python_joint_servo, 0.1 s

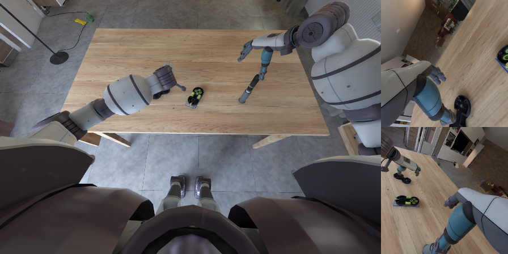R joints 40 54 -25 120 62 -75 8, 601 -254 1055, 0 0 -100, 83 56 0, 119, tips 22 -14 152, 33 125 155, 9 130 155. L joints 44 40 -58 113 -1 -81 47, 659 184 877, 21 37 -90, -98 12 -17, 95, tips 21 -1 153, 34 -116 155, 9 -115 154. Torso joints 550. Base. Camera 109 3 1503, 36 2 -93, 6 -100 0
right.servo_j([0.694, 0.948, -0.429, 2.103, 1.074, -1.316, 0.133])
right.gripper.move(0.119)
right.move_thumb(0.022, -0.014, 0.152)
right.move_index(0.033, 0.125, 0.155)
right.move_middle(0.009, 0.130, 0.155)
left.servo_j([0.774, 0.702, -1.020, 1.966, -0.026, -1.421, 0.820])
left.gripper.move(0.095)
left.move_thumb(0.021, -0.001, 0.153)
left.move_index(0.034, -0.116, 0.155)
left.move_middle(0.009, -0.115, 0.154)
torso.move(0.550)
base.move(0.000, 0.000, 0.000)

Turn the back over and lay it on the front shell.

right.servo_j([0.695, 0.947, -0.430, 2.103, 1.072, -1.318, 0.133])
right.move_index(0.034, 0.130, 0.153)
left.servo_j([0.733, 0.729, -0.961, 1.970, 0.032, -1.433, 0.927])
left.move_thumb(0.022, 0.000, 0.153)
left.move_index(0.034, -0.116, 0.154)
